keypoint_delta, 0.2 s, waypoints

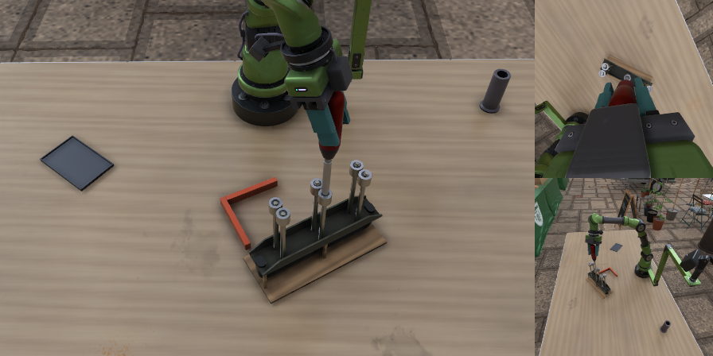R 88 590 578, 31 94 -14, -40 0 -92, 39. Camera 956, -1 78 63, 100 2 0

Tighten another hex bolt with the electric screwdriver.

R500501500496500491504500509
